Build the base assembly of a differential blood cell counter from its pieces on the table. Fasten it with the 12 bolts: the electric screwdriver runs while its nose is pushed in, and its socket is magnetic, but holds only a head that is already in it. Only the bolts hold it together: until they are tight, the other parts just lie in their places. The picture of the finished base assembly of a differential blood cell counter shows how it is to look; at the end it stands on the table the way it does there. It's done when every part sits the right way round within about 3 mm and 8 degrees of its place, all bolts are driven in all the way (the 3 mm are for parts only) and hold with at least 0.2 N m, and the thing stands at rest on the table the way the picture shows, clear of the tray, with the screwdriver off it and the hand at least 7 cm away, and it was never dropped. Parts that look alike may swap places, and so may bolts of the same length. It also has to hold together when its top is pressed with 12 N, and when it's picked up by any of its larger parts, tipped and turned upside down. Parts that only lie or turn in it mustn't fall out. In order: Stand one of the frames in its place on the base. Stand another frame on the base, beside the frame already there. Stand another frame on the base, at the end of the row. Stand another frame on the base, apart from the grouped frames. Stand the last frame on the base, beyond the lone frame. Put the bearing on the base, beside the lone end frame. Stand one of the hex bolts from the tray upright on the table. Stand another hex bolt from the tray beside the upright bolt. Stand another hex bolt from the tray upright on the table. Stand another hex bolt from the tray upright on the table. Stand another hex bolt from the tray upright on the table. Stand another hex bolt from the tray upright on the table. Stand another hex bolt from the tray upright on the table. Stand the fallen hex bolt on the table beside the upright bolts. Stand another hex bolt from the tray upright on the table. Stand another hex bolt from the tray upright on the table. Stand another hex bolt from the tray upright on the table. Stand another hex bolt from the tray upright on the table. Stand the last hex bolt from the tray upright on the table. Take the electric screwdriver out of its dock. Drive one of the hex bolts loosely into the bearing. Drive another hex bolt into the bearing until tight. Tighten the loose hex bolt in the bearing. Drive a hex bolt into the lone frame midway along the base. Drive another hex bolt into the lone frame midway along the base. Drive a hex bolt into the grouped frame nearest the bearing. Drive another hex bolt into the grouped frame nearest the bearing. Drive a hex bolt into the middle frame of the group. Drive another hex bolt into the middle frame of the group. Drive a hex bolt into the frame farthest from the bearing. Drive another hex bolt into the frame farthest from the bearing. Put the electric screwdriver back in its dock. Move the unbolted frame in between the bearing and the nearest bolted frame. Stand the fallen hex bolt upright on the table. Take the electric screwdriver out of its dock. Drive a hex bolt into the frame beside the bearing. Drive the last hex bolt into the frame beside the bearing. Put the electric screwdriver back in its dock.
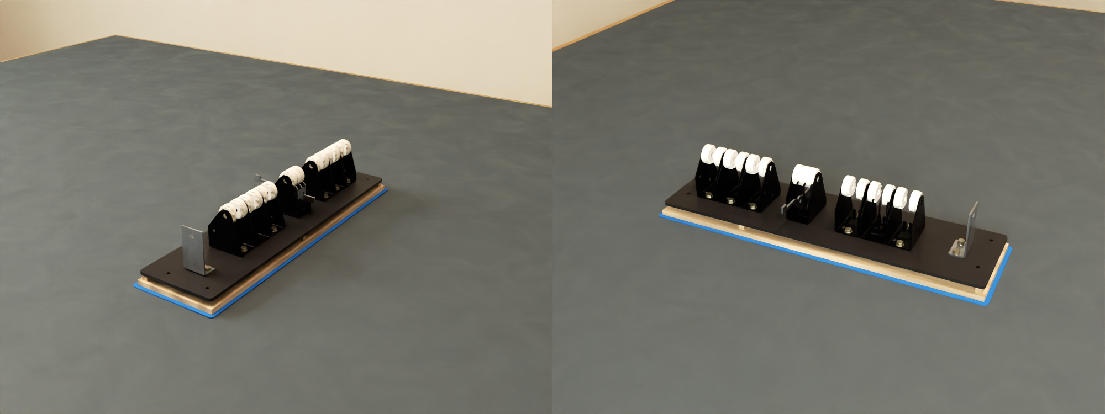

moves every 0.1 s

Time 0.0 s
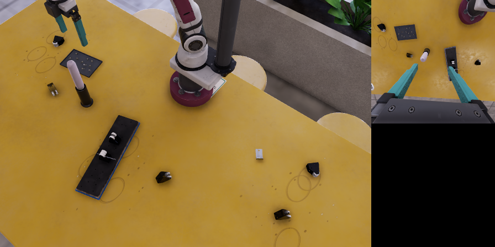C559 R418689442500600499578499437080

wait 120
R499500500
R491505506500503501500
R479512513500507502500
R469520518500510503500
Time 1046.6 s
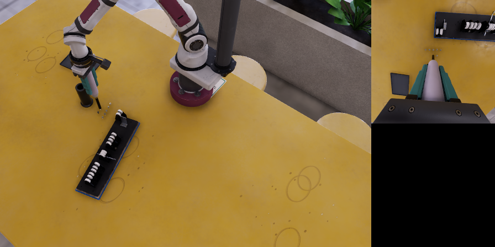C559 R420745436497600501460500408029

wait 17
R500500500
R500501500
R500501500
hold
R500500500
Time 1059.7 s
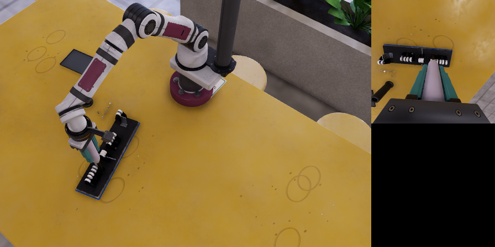C559 R430742371499600501463501407029

hold
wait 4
R500500500
R500498499
R501500499
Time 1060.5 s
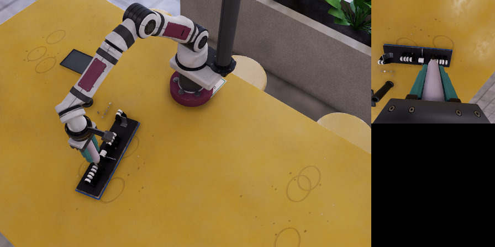C559 R430742370499600501463501407029

R501503500
R501503500
hold
hold
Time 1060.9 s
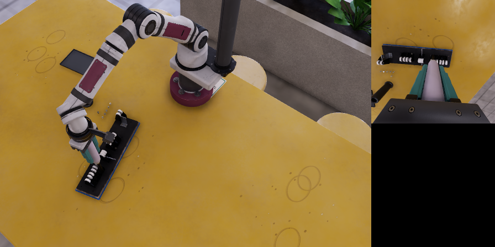C559 R430743370498600501463501407029

hold
hold
hold
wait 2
R500500500
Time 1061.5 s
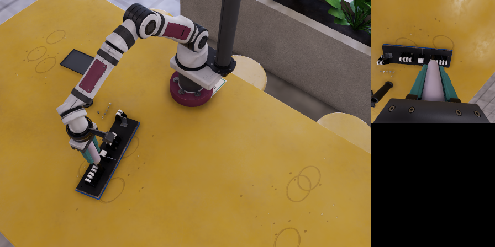C559 R430743370498600501463501407029

R501502500
R501504501
R501505501
hold
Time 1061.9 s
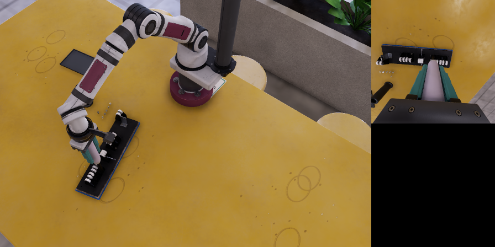C559 R430744371498600501463500407029

hold
hold
hold
hold
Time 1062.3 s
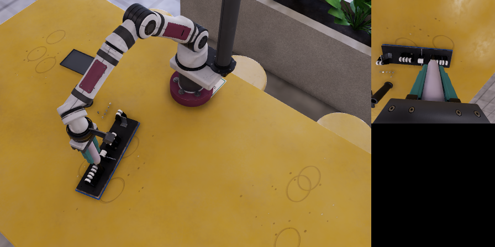C559 R430744371498600501463500407029

R501503500
R501504500
hold
hold
